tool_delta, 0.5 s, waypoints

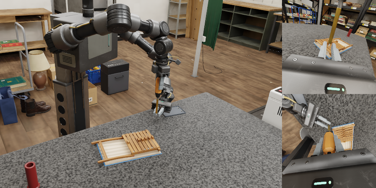R 121 553 1224, -3 100 -1, 36 0 -93, 31. L 124 725 1231, -35 0 -94, -94 0 35, 16. Base. Camera 829, 2 44 90, 100 -5 0

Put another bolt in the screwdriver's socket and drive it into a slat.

R498505486500500501469 L494501477500501500492 B500500500
